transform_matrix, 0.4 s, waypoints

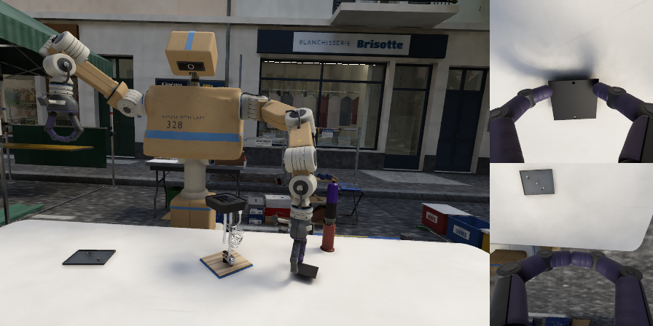R 350 -339 337, 0 0 -100, 2 -100 0, 0, tips 0 -7 129, 0 6 129. L 457 406 24, 1 1 -100, -92 38 -1, 47, tips 0 33 139, 0 -30 138. Base. Camera 1118 263 409, -99 -3 -14, -4 100 4
right matrix: 1.000 0.022 0.001 0.350 0.022 -1.000 0.002 -0.339 0.001 -0.002 -1.000 0.337; gripper: 0.000; thumb: 0.000 -0.007 0.129; index: 0.000 0.006 0.129
left matrix: -0.385 -0.923 0.008 0.457 -0.923 0.385 0.006 0.406 -0.009 -0.005 -1.000 0.024; gripper: 0.047; thumb: 0.000 0.033 0.139; index: 0.000 -0.030 0.138
base: 0.000 0.000 0.000

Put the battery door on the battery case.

right matrix: 1.000 0.023 0.001 0.350 0.023 -1.000 0.002 -0.339 0.001 -0.002 -1.000 0.338; thumb: 0.000 -0.004 0.127; index: 0.000 0.002 0.127
left matrix: -0.560 -0.829 0.000 0.453 -0.829 0.560 0.000 0.393 0.001 0.000 -1.000 0.077; gripper: 0.032; thumb: 0.000 0.026 0.136; index: 0.000 -0.021 0.135
